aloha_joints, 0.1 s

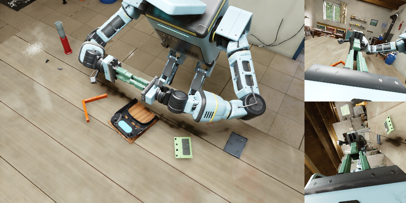R joints 78 31 -39 106 -61 50 39, 501 -9 270, -2 100 -1, 1 -1 -100, 26. L joints 92 43 -61 108 141 -33 114, 500 12 271, 3 -100 1, -100 -3 -1, 11. Torso joints 351. Base. Camera 1034 471 1062, -49 -34 -80, -56 83 -1
[1.604, 0.749, -1.073, 1.887, 2.467, -0.578, 1.987, 0.10, 1.353, 0.546, -0.679, 1.843, -1.072, 0.871, 0.688, 0.23, 0.351, 0.000, 0.000, 0.000]

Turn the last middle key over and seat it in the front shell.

[1.604, 0.749, -1.074, 1.887, 2.467, -0.578, 1.987, 0.24, 1.353, 0.546, -0.679, 1.843, -1.071, 0.871, 0.688, 0.19, 0.351, 0.000, 0.000, 0.000]
